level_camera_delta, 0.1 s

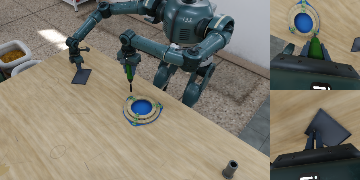R -406 971 1156, 0 100 0, 63 0 -78, 8. L -51 770 885, 0 100 0, -87 0 49, 34. Base. Camera 1759, -2 72 70, 100 3 0

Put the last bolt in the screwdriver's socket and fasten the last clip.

R501505501500500500501 L500499500500500500466
